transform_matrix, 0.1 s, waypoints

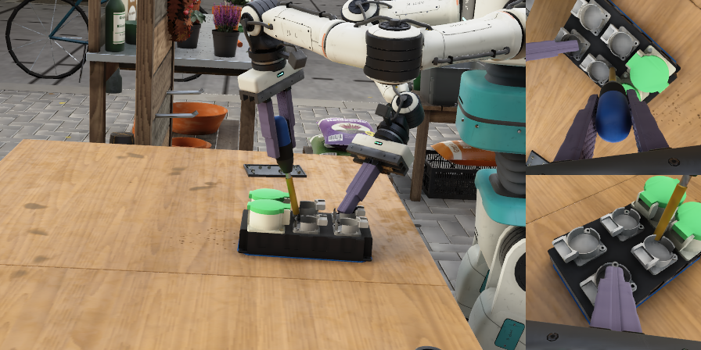R 349 118 827, 42 57 -70, 80 -60 0, 0. L 481 171 959, -17 -23 -96, 56 78 -28, 36. Base. Camera 337 1789 1363, 10 -96 -27, -99 -12 6
right matrix: 0.423 0.801 0.424 0.349 0.563 -0.599 0.570 0.118 0.710 -0.002 -0.704 0.827; gripper: 0.000
left matrix: -0.813 0.559 -0.166 0.481 0.583 0.780 -0.228 0.171 0.003 -0.282 -0.959 0.959; gripper: 0.036
base: 0.000 0.000 0.000

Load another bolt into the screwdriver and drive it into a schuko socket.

right matrix: 0.433 0.802 0.411 0.346 0.579 -0.597 0.556 0.113 0.691 -0.003 -0.723 0.809
left matrix: -0.807 0.556 -0.198 0.484 0.589 0.779 -0.213 0.167 0.035 -0.289 -0.957 0.959; gripper: 0.026
